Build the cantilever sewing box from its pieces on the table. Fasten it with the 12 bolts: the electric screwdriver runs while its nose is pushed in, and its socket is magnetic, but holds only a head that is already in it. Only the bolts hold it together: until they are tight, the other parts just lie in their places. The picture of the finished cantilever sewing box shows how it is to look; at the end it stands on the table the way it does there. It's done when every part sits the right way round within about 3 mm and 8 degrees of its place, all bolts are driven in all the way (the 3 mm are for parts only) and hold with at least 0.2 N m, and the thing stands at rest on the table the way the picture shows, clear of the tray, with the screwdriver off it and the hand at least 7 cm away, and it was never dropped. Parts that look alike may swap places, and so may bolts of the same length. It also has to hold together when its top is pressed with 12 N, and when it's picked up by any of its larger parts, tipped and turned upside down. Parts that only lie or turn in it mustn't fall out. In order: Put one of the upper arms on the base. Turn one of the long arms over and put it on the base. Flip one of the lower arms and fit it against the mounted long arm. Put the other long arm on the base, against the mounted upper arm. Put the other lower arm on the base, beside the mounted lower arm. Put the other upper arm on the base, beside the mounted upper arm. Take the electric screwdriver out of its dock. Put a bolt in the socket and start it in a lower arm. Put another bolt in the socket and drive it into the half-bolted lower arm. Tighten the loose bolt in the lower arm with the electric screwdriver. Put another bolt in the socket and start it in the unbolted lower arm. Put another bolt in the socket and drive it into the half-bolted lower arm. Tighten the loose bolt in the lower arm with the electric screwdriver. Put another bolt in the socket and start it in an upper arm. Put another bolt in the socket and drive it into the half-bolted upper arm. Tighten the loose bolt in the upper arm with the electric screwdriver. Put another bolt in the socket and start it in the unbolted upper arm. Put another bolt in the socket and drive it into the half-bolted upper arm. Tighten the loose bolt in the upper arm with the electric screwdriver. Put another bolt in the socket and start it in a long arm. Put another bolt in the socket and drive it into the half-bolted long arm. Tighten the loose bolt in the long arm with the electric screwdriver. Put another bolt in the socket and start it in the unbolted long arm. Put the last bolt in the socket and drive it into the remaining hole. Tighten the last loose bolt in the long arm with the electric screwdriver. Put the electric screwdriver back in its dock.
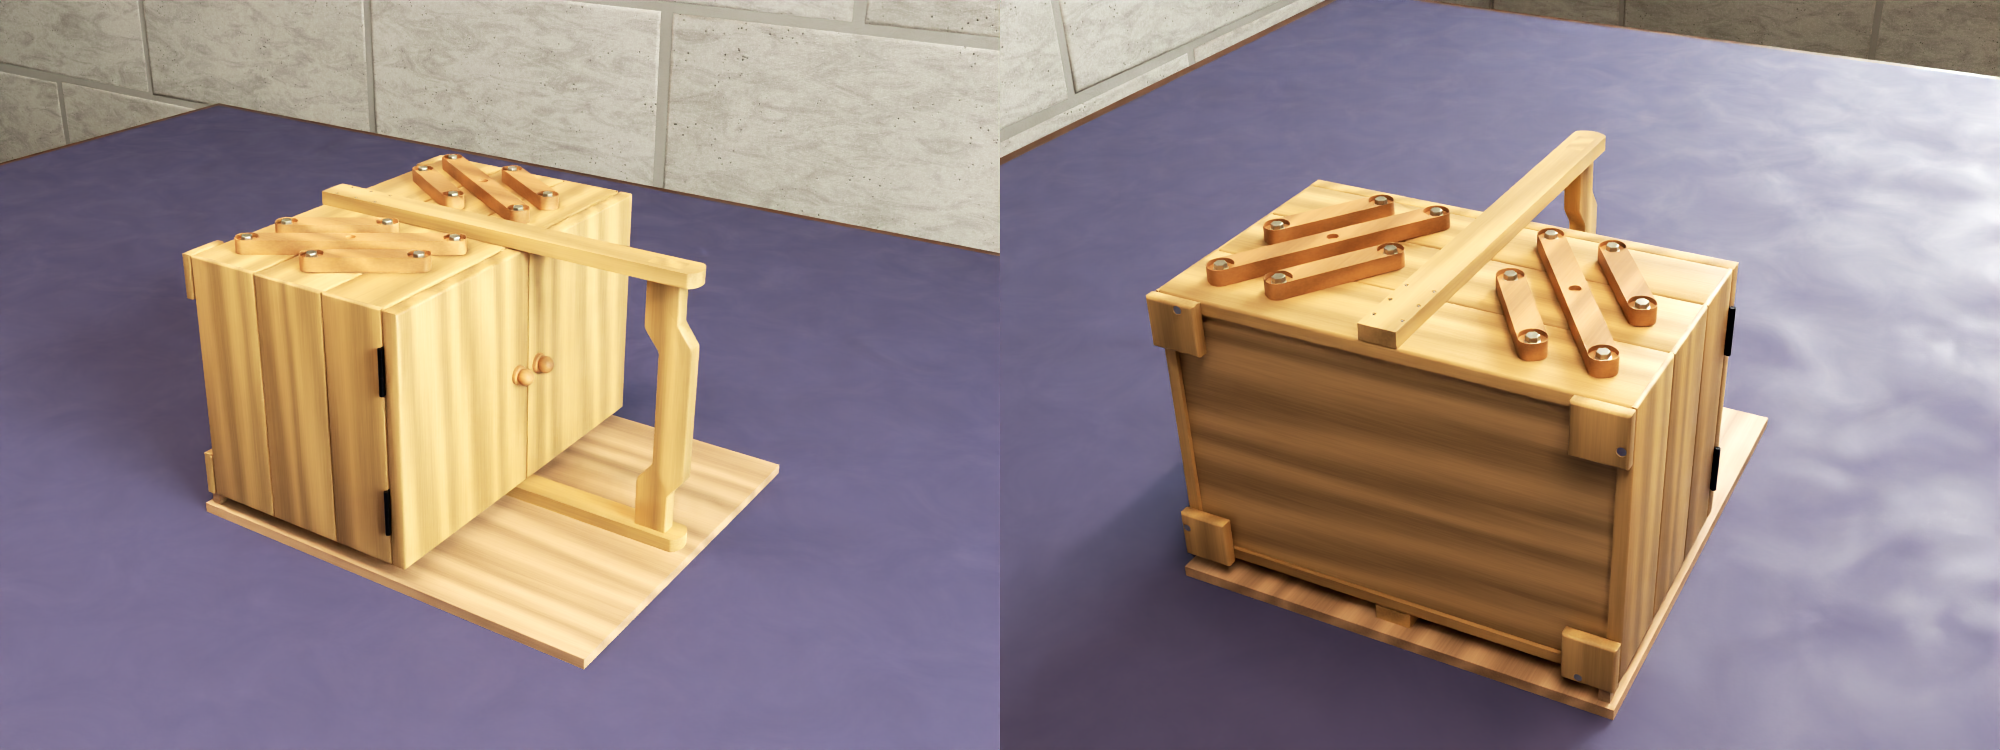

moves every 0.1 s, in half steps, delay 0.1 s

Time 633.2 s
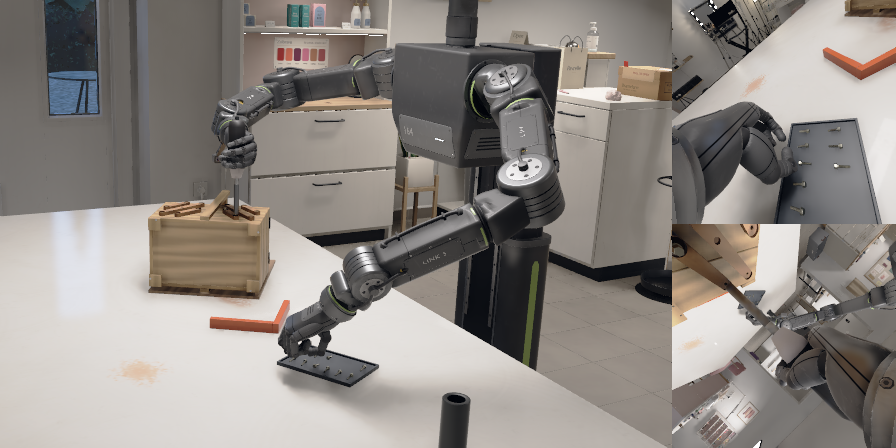C515 R446588673460515410590522464000t513540602i514547604m504530599r489539603l476540590e469563789 L491653590500598522600500501003t515472590i515449591m506463562r491466555l482467550e580577588

Rt505517492
hold
Rl500498500
hold
R501496501
R501494501
R501492501
R501492501
R501494501l500498499
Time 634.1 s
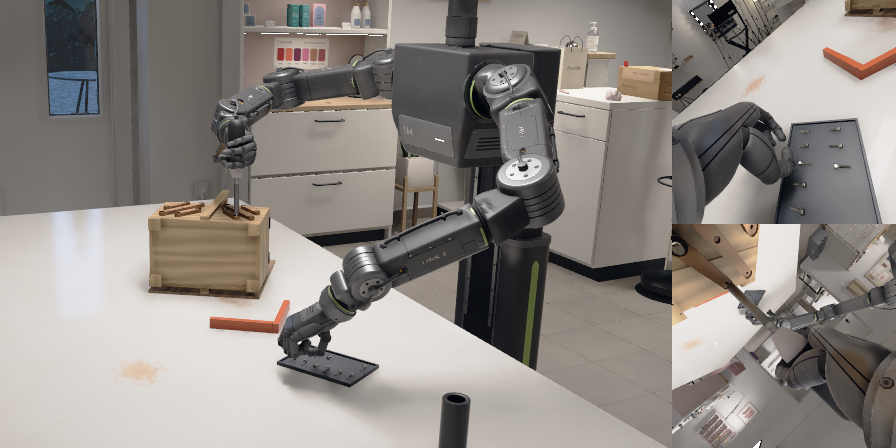C515 R446587673460515410590522464000t513540602i514547604m504530599r489539603l476540591e469563789 L491653590500598522600500501003t515472590i515449591m506463562r491466555l482467550e580577588

R501498501
hold
R501502501
Rl499498500
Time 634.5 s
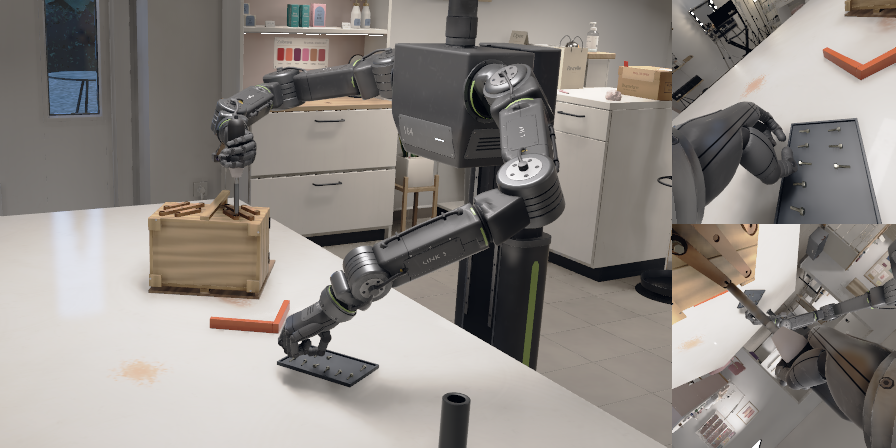C515 R446587673460515410590522463000t513540602i514547604m504530599r489539603l476539590e469563789 L491653590500598522600500501003t515472590i515449591m506463562r491466555l482467550e580577588

Ri502484492
R501500501t504516492m501500500
hold
R501500501i498486494m500499500
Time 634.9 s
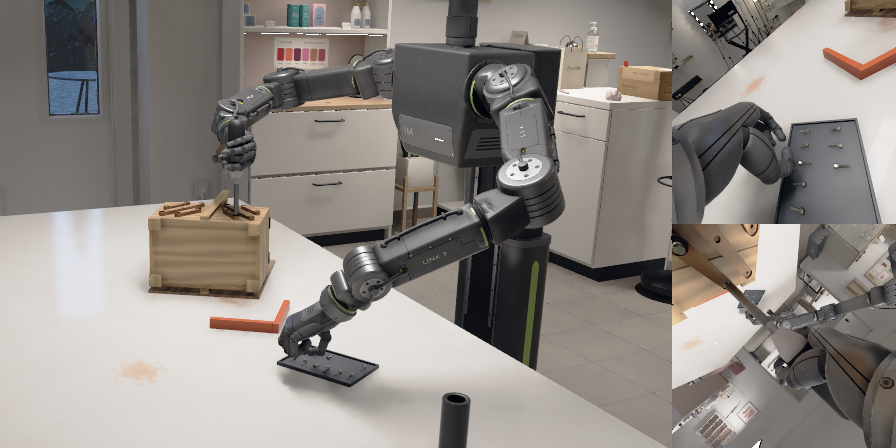C515 R446588673460515410590522463000t514542601i520545603m505530599r489539603l476540591e469563789 L491653590500598522600500501003t515472590i515449591m506463562r491466555l482467550e580577588

Rt503514493l500497499
Rt503513494i496487494l501497499
Ri494489494m500499499
Ri494489494l501497499
